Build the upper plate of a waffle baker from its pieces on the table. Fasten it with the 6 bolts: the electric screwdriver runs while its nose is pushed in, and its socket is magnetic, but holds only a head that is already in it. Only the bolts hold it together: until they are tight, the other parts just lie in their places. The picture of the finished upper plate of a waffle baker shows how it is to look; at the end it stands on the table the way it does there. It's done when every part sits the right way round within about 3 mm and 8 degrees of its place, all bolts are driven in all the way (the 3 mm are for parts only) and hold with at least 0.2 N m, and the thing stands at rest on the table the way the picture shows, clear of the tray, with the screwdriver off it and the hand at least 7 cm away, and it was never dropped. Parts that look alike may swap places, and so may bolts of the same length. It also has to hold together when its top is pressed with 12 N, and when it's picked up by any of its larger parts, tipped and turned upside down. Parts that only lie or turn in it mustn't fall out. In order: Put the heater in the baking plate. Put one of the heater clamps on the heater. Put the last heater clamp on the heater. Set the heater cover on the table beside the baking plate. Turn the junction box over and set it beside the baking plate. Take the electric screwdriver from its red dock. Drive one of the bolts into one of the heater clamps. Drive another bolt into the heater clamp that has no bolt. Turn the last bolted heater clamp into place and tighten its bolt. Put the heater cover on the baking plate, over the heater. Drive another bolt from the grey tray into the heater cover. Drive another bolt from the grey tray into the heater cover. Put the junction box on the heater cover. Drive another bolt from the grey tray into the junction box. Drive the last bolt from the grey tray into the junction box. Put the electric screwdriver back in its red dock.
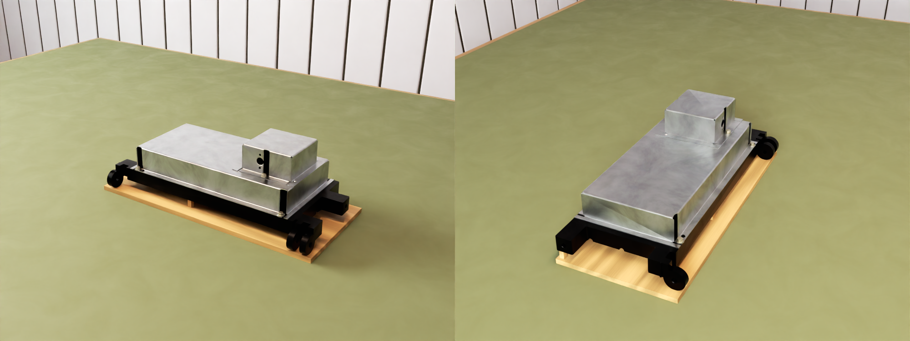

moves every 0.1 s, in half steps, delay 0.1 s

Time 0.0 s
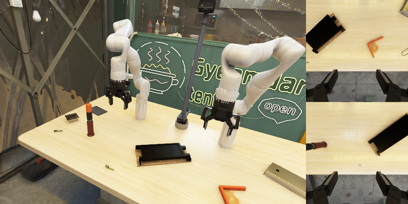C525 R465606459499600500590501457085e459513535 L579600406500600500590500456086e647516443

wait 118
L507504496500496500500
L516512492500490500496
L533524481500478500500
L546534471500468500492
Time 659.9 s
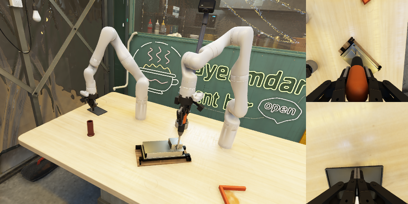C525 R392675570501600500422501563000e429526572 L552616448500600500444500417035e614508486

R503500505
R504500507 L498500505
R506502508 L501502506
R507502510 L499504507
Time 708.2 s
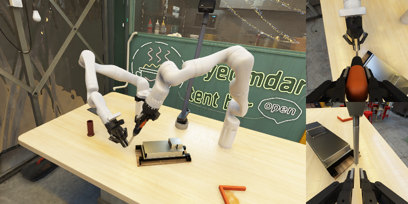C525 R478660450565561454442500418012e398567544 L496616437467591523565504576035e597529440

R487486509 L550478530488518495500
R487486509 L565480543485522492500
R486488507 L580482553481528490500
R489490508 L588482560480532488500
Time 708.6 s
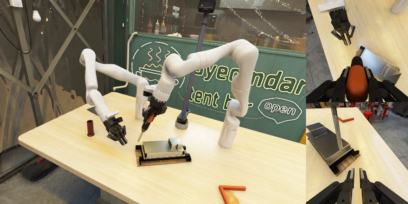C525 R475657452565561454442500418012e398565548 L508612444473595518575508565035e603523446

L590482564482532487500
R498498501 L588482564484532486500
L586482565484534486500
L586484565484534483500
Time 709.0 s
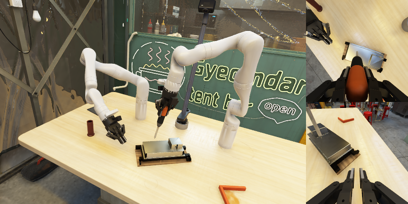C525 R474656452565561454442500418012e398564550 L524609456484598511588509547035e613514458

L580490557485530485500
L569500550490528485500
L553514536492522489500
L534522523495514491500
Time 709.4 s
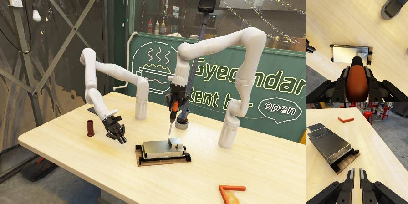C525 R474656452565561454442500418012e398564550 L543608469497600502597502523035e621509469

L520528512
L509528504499504498500
L504522500500502500500
L502512499
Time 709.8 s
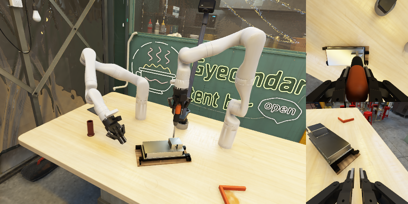C525 R474656452565561454442500418012e398564550 L547615472500600500598500518035e621508470

L502504499
hold
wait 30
L499498498
hold
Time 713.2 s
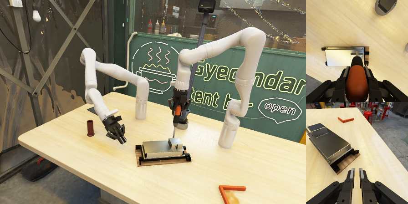C525 R474656452565561454442500418012e398564550 L547616472500600500598500518035e621509469

L500500496
L501502493
L503504492
L501504493
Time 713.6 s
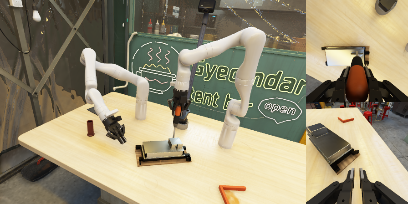C525 R474656452565561454442500418012e398564550 L547616471500600500598500518035e621509469

L500502496
L500500496
hold
hold
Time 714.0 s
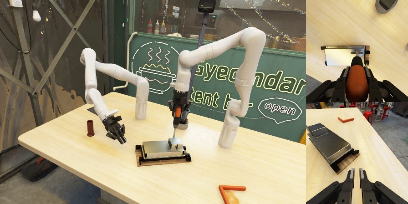C525 R474656452565561454442500418012e398564550 L547617470500600500598500518035e620509468

L500498500
hold
hold
hold
hold
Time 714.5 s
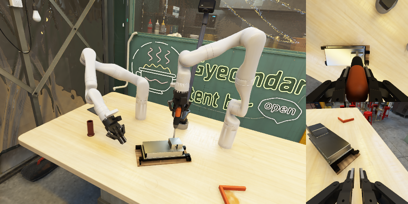C525 R474656452565561454442500418012e398564550 L547617470500600500598500518035e620509468

hold
hold
hold
hold
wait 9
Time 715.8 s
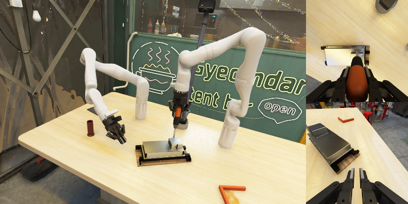C525 R474656452565561454442500418012e398564550 L547617470500600500598500518035e620509468

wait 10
L500500500
L500502500
L500502500
L500502500
L500502500
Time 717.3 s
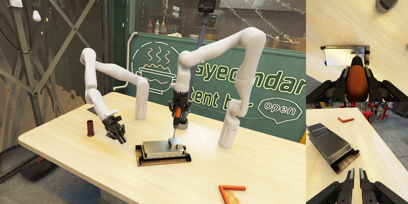C525 R474656452565561454442500418012e398564550 L547618470500600500598500518035e620509468

L500504500
L500504500
L500504500
L500504500
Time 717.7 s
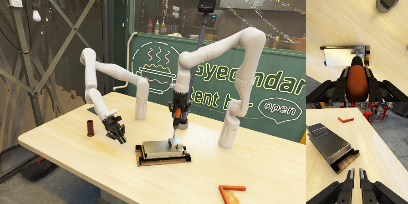C525 R474656452565561454442500418012e398564550 L547619470500600500598500518035e620509468

L500504500
L501506502
L500498500
hold
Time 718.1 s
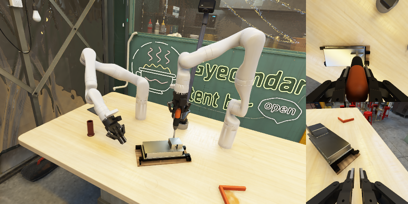C525 R474656452565561454442500418012e398564550 L547619470500600500598500518035e619509468

hold
hold
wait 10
L501500502
L503506501
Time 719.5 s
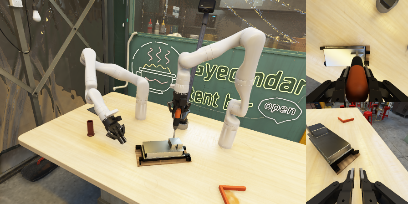C525 R474656452565561454442500418012e398564550 L547619470500600500598500518035e619509468

L505512502
L505514502
L504510500
L504510500
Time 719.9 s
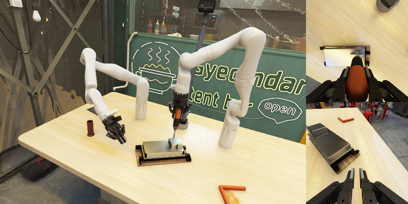C525 R474656452565561454442500418012e398564550 L547620470499600500598501518035e620509468

hold
L504512500
hold
L504512500
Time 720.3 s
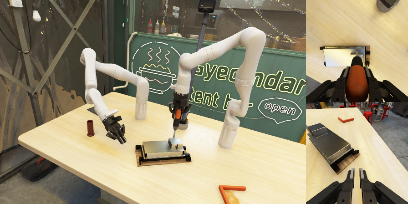C525 R474656452565561454442500418012e398564550 L547620470499600500598501518035e620509468

L505512502
L505514502
hold
hold
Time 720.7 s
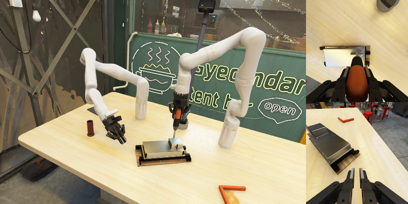C525 R474656452565561454442500418012e398564550 L547620470499600500598501518035e620509468

hold
L504514500
hold
hold
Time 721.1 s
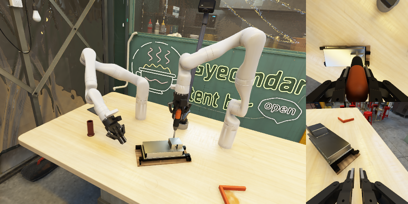C525 R474656452565561454442500418012e398564550 L547621470499600500598501518035e620509468

hold
L505514502
hold
L507514501
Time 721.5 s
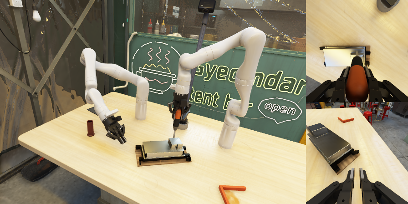C525 R474656452565561454442500418012e398564550 L547621470499600500598501518035e620509468

hold
L504514500
L504514500
hold
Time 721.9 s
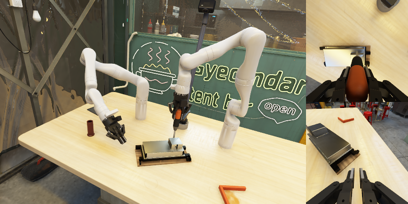C525 R474656452565561454442500418012e398564550 L548621470498600500598502518035e620509468

hold
L505516502
hold
hold
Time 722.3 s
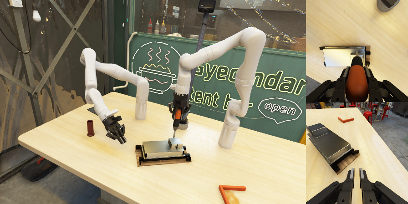C525 R474656452565561454442500418012e398564550 L547621470499600500598501518035e620509468

L504514500
hold
L506514499
hold
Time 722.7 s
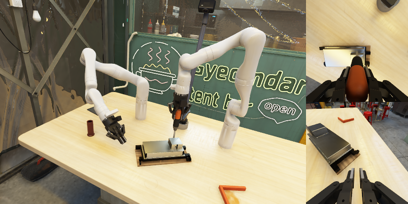C525 R474656452565561454442500418012e398564550 L547621470499600500598501518035e620509468

hold
L505516502
hold
hold
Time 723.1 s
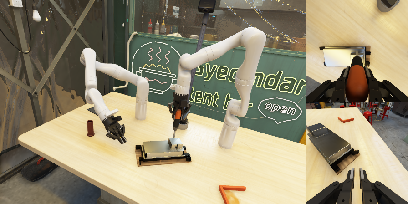C525 R474656452565561454442500418012e398564550 L547621470499600500598501518035e620509468

hold
L504514500
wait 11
L504512500
hold
hold
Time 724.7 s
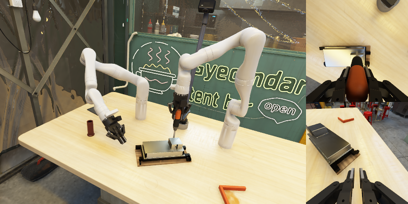C525 R474656452565561454442500418012e398564550 L547621470499600500598501518035e620509468

hold
hold
hold
hold
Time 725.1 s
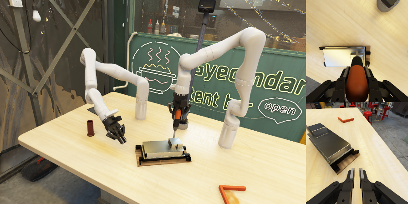C525 R474656452565561454442500418012e398564550 L547621470499600500598501518035e620509468

hold
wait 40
R500500500502500499500
R504496500504504495500 L504510500
R507490501511508490505 L503506501
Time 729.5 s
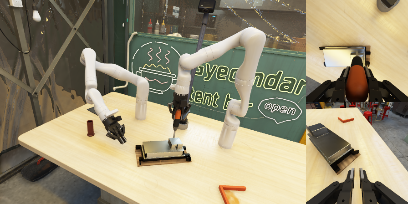C525 R474656452565561454442500418012e398564550 L547621470499600500598501518035e620509468

R512482501518514484500 L503498501
R514478502525518478510 L501488502
R522472502529522473500 L501476502
R524468503534524471505 L497460504501498497500
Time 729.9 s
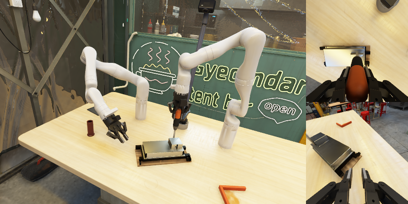C525 R476653452567560455437514424022e400561549 L547620470499600500598501518035e620509468

R524464503536526470500 L491450500501492497500
R523466501535526468505 L484452495500482500500
R524468503538524469500 L473456483500470500500
R526468502538522469505 L465462476500460500500
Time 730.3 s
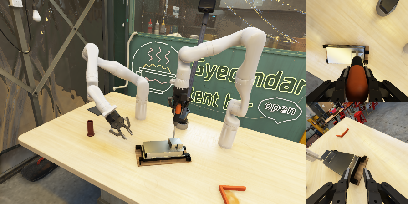C525 R480646453571556457431545444031e403555547 L546613470500600500598500522035e621508470

R525466500538522469500 L461472469502450499500
R525470500539522471505 L463476468500444500500
R525468500539522471500 L470478464500442500500
R524468503539522471505 L475478466500442500500
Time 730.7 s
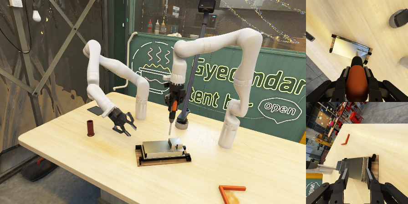C525 R486639453576551460437572472040e408549544 L539605465500600501586500551035e615510467

R524468503541520471500 L478480466500440500500
R526466502541518471505 L477482469500442500500
R526466502540520472500 L475482470500448500500
R526468502541520474505 L478484475500458500500
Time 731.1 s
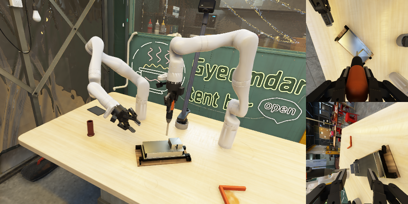C525 R491633453580546463452588505050e413543541 L533601457500600501556499583035e610512466

R526468502542518473500 L484488482500468500500
R522466500544516472504 L489492488498478501500
R525468500544516472500 L494496492
R528468501542516473500
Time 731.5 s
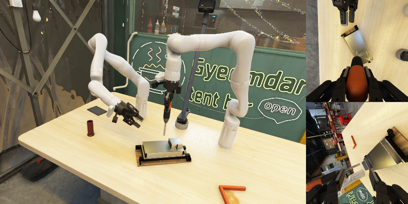C525 R496625453584541465475587543058e419537538 L529599451500600501528499596035e607514465

R524468503543516475500
R524466503545514474504
R523466501546514476500
R523468501546514476500
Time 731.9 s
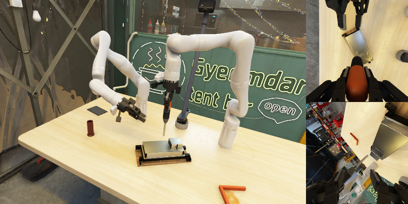C525 R501618453588536467497571571062e425533535 L528599451500600501528499596035e606514465

R523468501546512476500
R524466503546512476500
R524466503546512476500
R525466505545510479504
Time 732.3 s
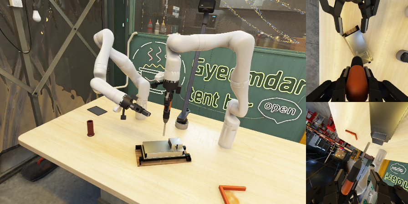C525 R506612454590531470515541590062e431529533 L528598451500600501528499596035e606514465

R522470504542508480500
R519474501536508483500
R513482500527506486500
R509488500518504491500
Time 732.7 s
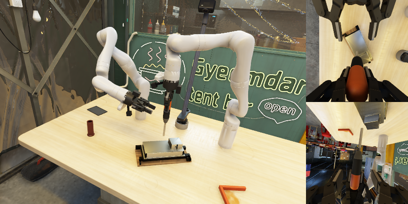C525 R511605455592527473526509596066e436526531 L528598451500600501528499596035e606514465

hold
hold
hold
hold
hold
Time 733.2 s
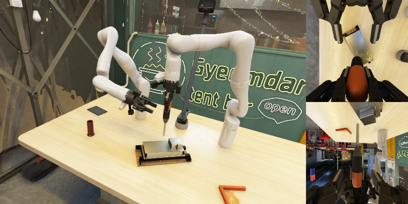C525 R512604455593525473528501596066e437526531 L528598451500600501528499596035e607514465

R500500500502500499500
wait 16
R504500500
R512502496
R521506493
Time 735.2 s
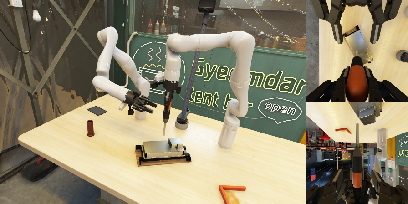C525 R512604455593525473528500596066e437526530 L528598451500600501528499596035e607514465

R529508491
R537512489e498508483
R545512487
R543514487
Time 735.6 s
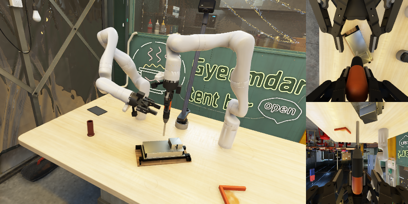C525 R518606453593525474527500596066e437527527 L528598451500600501528499596035e607514465

R540510490
R531510490
R529508494
R521506493
